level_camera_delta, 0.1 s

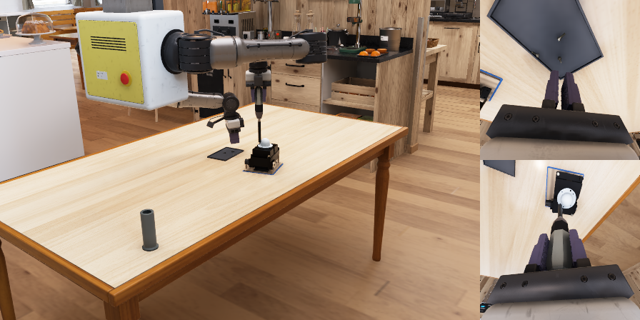R 60 441 1902, 1 100 2, 100 -1 -4, 30. L -42 673 2107, 8 100 5, -16 -4 99, 9. Base. Camera 733, -1 34 94, 100 3 0

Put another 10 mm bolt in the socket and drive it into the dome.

R500499500500500500470 L503503505497463499501 B500500500
